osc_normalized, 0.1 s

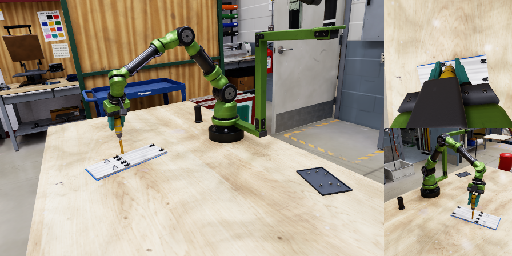R 488 -74 144, 10 -41 -90, -97 -25 0, 34. Camera 621 1013 473, -38 -86 -33, -90 43 -8

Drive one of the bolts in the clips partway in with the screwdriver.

[0.000, 0.000, -0.008, 0.000, 0.000, 0.000, 1.00]
